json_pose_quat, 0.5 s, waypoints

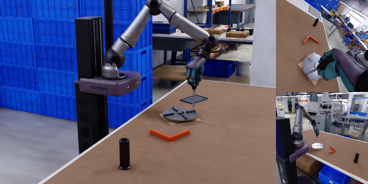R 500 65 182, 0 -7 -100, -44 -89 6, 19, tips 15 31 123, 23 62 124, 5 67 124, -10 43 56, -22 42 50. Base. Camera 1046 -1686 682, -43 86 -29, 90 44 -1
{"arm": {"position": [0.500, 0.065, 0.182], "rotation": [0.034, 0.973, -0.227, 0.010], "gripper": 0.019, "thumb": [0.015, 0.031, 0.123], "index": [0.023, 0.062, 0.124], "middle": [0.005, 0.067, 0.124], "ring": [-0.010, 0.043, 0.056], "little": [-0.022, 0.042, 0.050]}, "base": [0.000, 0.000, 0.000]}

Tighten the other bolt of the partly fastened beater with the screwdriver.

{"arm": {"position": [0.501, 0.065, 0.176], "gripper": 0.004, "thumb": [0.015, 0.058, 0.112], "index": [0.022, 0.054, 0.122], "middle": [0.006, 0.050, 0.117], "ring": [-0.010, 0.042, 0.056], "little": [-0.021, 0.042, 0.050]}}
